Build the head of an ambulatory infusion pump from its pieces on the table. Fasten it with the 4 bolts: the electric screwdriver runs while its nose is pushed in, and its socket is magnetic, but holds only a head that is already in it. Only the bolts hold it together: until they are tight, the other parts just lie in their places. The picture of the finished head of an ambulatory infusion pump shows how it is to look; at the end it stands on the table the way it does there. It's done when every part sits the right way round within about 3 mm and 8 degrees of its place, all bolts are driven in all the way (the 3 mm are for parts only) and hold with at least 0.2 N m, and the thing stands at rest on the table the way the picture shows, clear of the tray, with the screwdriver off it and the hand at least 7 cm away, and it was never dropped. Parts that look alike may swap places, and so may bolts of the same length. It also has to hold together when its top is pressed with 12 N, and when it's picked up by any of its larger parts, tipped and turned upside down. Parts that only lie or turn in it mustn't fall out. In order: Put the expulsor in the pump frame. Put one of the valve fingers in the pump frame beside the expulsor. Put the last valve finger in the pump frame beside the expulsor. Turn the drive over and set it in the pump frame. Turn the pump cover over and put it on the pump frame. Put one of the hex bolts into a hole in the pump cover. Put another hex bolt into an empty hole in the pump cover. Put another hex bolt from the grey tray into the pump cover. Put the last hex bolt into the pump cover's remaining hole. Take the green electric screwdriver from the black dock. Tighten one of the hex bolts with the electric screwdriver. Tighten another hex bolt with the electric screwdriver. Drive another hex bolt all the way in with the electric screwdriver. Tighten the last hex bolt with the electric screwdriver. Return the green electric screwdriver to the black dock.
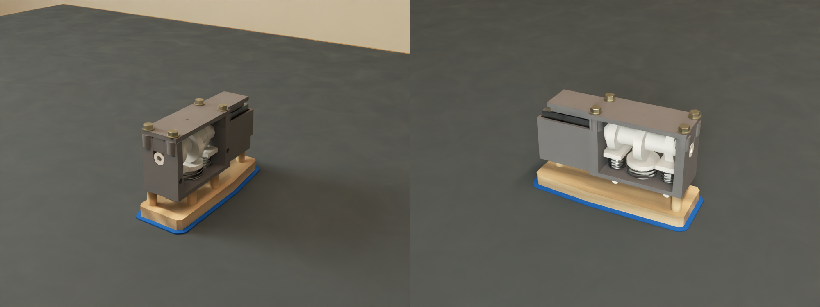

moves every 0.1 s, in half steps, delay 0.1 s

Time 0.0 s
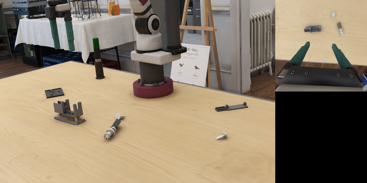C517 R433555566500600500568500427080

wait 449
R503502500500500500460
R508516500504500496460
R518534501508498491460
R531554502512498487470
R541568503515498484500
R547578503516498480500
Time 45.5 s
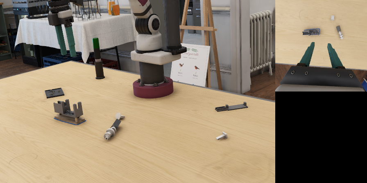C517 R438564566507600507569500427037

R551584504518496478500
R555584505518496478500
R558582505518498481500
R558584505518498481500
R558584508515498481500
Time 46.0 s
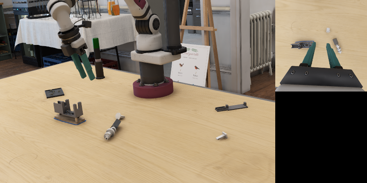C517 R453586568524594524571500429037

R558582511515498481500
R557580509515498484500
R547578505511500488500
R534572504505500491500
R521556503503500494500
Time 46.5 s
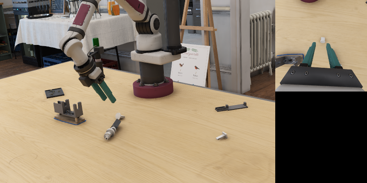C517 R467610570537585537572499430037

R510540504
R503520503
R501506501
hold
hold
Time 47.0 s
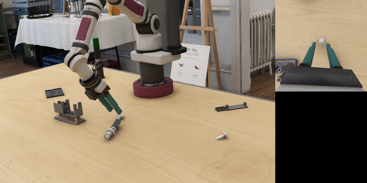C517 R469616571538585537572499430037

hold
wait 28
R500502500
R500512500500502500500
R503524500
R504526501
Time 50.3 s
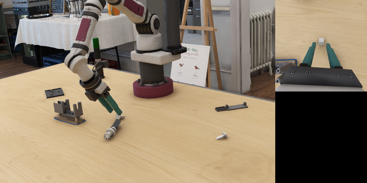C517 R469618571538585537571498430037

R504522501
R503516500
R503510500
hold
R500502500
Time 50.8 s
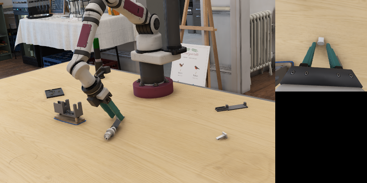C517 R470622571538585537571498430037

hold
R500500500500500500463
hold
hold
hold
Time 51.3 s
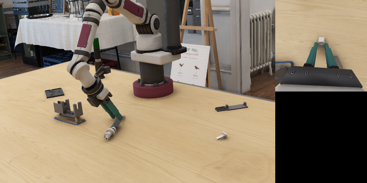C517 R470622571538585537571498430024

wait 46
R499492499500502500500
R496472499
R490456499506512505500
R476450497512528514500
R466454496518542519500
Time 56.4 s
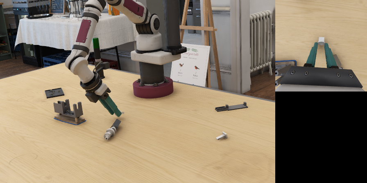C517 R467614571538585536563504423024

R462462497521550522500
R460468499524552525500
R460472499524552525500
R462476497522554523500
R466478498522554523500
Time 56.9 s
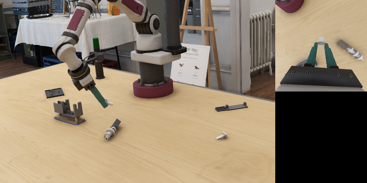C517 R457605570536586535517530406024

R467480500524552525500
R469480501525552523500
R468482503523552522500
R468484505522552523500
R471484508522554523500
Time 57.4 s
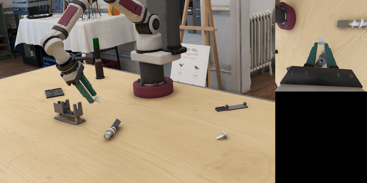C517 R449600570535587536470547417024

R475484507523554522500
R475486507523552522500
R476488508525552523500
R478490509526552522500
R478492509525552520500
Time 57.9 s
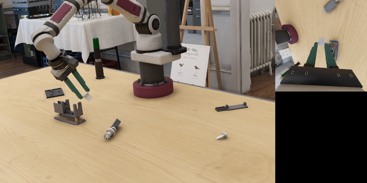C517 R443596572535586537427550454024

R478494509525552520500
R479496511526552522500
R481498512526552522500
R479498513526552522500
R481498512526552522500
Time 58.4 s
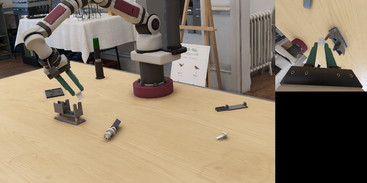C517 R438595575537584540408538506024

R481498512526552522500
R482500513526550522500
R483504512526550522500
R486514512526548519500
R486532509523542516500
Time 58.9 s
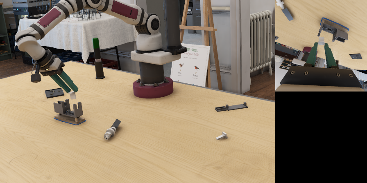C517 R433595578540582542417512555024

R489542506516530512500
R492544503507514507500
R496536502
R497526500
R499514499
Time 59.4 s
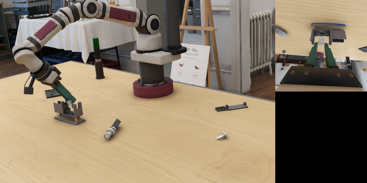C517 R431605579542580542428500570024

R500506500
hold
hold
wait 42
R500502500
R500506503
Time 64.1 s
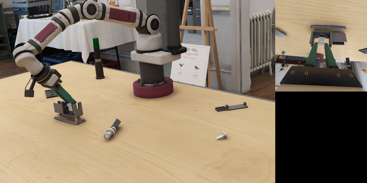C517 R431606579541581542428500570024

R500506503
hold
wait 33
R500498500
hold
hold
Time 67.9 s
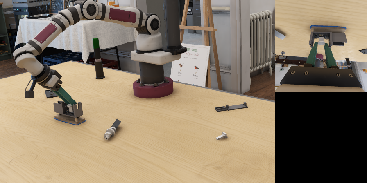C517 R431607579541581542428500570024

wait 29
R501502499
R501504499
R500504500
R500506500
R500508500
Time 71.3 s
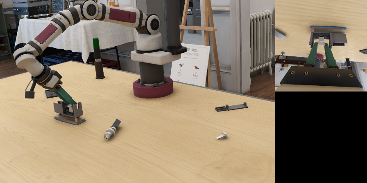C517 R431608579541581542428500570024

R501510499
R501512499
R500512500
R497512500
R497510500
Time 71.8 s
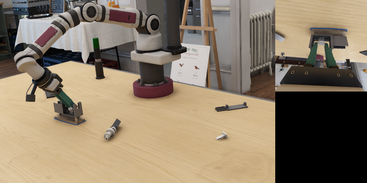C517 R431611579542581542428500570024

hold
R499502501
hold
hold
hold
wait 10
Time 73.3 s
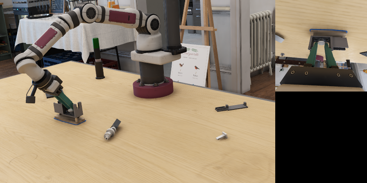C517 R431612579542581542428501570024

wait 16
R500500500501500501515
R500500500501500501507
R499500501500500500500
hold
hold
hold
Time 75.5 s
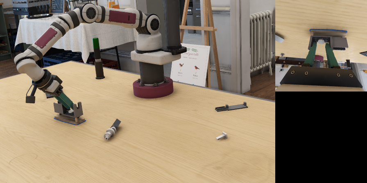C517 R431612579541581542428500570031

hold
hold
R500500500
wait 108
R497494500
R494476497
R490458493
R490446488
R505448480501494499500
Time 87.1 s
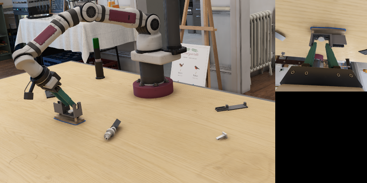C517 R430606578541581542428500570031

R537460469501484496500
R569476461500474492503
R589490460500468492500
R599500464498466490500
R601508471498466490500
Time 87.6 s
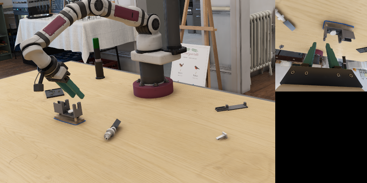C517 R445598569535579550416504554034

R600510475498466490500
R601508479495468490500
R603508481494468492500
R607510482493468490500
R607510482491468489500
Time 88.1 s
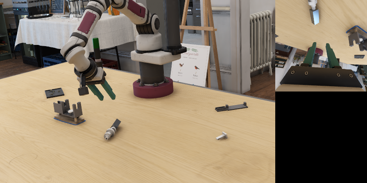C517 R471601564524579557404512525034

R608510483490468490500
R607510482488468492500
R607510482487468491500
R605510478485468489500
R604510474485468489500
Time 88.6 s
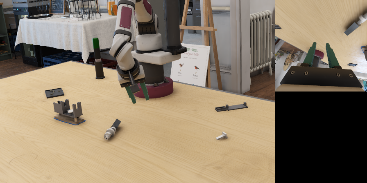C517 R499603561513582555402520493034

R605508472485470489500
R607510476485470489500
R608512481485472489500
R608512481485472489500
R607510479485470489500
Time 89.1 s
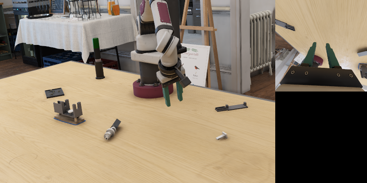C517 R527606555505588547410525463034

R607512479485470489500
R611514480484470491500
R614514483483470492500
R614514486481470494500
R613512482479470494500
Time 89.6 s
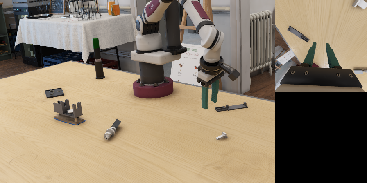C517 R555609551498593536427523436034

R610510479479468494500
R611508480476468494500
R610506485476470494500
R609504489476470494500
R607506493474470492500
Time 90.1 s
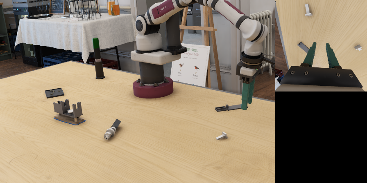C517 R584611548494599516449511415034

R602514499477474492500
R582524500483480492500
R548534501490488493500
R520532499
R506518497
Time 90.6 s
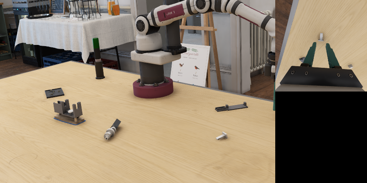C517 R603617548497600501466500406034

hold
hold
R500500500
hold
hold
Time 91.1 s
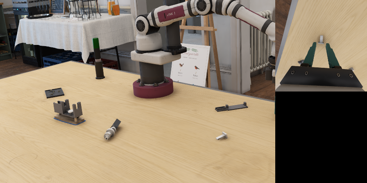C517 R603618548498600501466500406034

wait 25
R500508500499500501500
R499520501
R496522502
R497516500
R500508500
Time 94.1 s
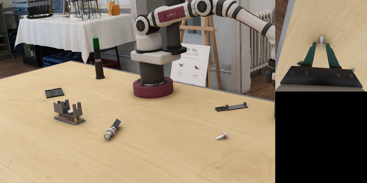C517 R603622548497600500466499406034

hold
hold
R500500500499500501466
hold
R500500500500500500500
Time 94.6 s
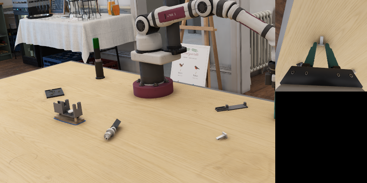C517 R603623548497600499466498406021

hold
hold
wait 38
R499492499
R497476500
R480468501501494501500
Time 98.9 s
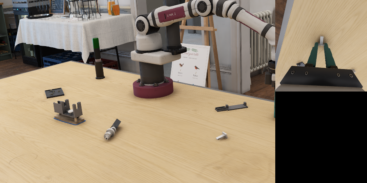C517 R603620548497600499466498406021

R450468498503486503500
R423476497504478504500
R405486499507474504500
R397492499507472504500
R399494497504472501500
